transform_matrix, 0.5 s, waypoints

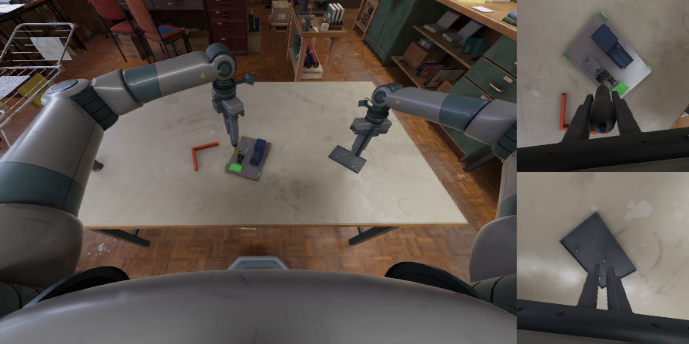R 610 -436 50, -18 2 -98, 7 -100 -3, 14. L 620 94 167, 0 0 -100, -82 -57 0, 34. Base. Head -1 56. Camera 125 -2 647, 55 0 -84, -1 -100 0
right matrix: 0.981 0.068 -0.180 0.610 0.073 -0.997 0.021 -0.436 -0.178 -0.034 -0.983 0.050; gripper: 0.014
left matrix: 0.569 -0.823 0.001 0.620 -0.823 -0.569 0.005 0.094 -0.003 -0.003 -1.000 0.167; gripper: 0.034
base: 0.000 0.000 0.000
head: -0.009 0.986

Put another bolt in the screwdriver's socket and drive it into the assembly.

right matrix: 0.878 0.460 -0.128 0.613 0.466 -0.885 0.016 -0.436 -0.106 -0.074 -0.992 0.050
left matrix: 0.568 -0.823 0.002 0.620 -0.823 -0.568 0.004 0.094 -0.002 -0.004 -1.000 0.163; gripper: 0.024
head: -0.011 0.986
